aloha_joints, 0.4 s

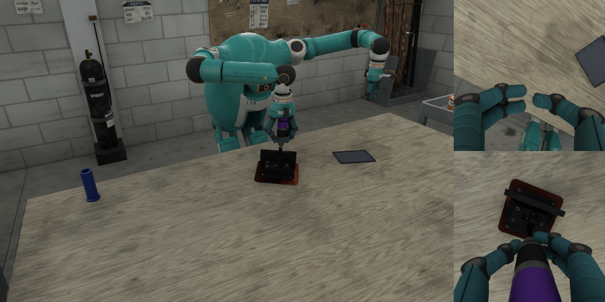R joints 110 55 -78 84 101 -89 -24, 553 -143 165, -6 3 -100, 21 98 2, 19, tips 0 -19 145, 12 14 146, -12 20 145. L joints 68 98 -39 109 -80 91 -28, 435 405 183, 0 0 -100, 49 -87 0, 7, tips 0 13 130, 12 -11 131, -12 -12 131. Torso joints 418. Base. Camera 1411 -722 664, -81 35 -47, 41 91 -3
[1.184, 1.710, -0.686, 1.905, -1.391, 1.592, -0.482, 0.06, 0.000, 0.013, 0.130, 0.012, -0.011, 0.131, -0.012, -0.012, 0.131, 1.912, 0.952, -1.357, 1.465, 1.763, -1.555, -0.426, 0.15, 0.000, -0.019, 0.145, 0.012, 0.014, 0.146, -0.012, 0.020, 0.145, 0.418, 0.000, 0.000, 0.000]

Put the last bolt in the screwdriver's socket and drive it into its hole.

[1.191, 1.716, -0.680, 1.906, -1.385, 1.597, -0.482, 0.06, 0.000, 0.012, 0.130, 0.012, -0.012, 0.131, -0.012, -0.012, 0.131, 1.875, 0.946, -1.297, 1.469, 1.727, -1.587, -0.417, 0.04, 0.000, 0.008, 0.132, 0.012, -0.002, 0.138, -0.012, -0.007, 0.131, 0.416, 0.000, 0.000, 0.000]
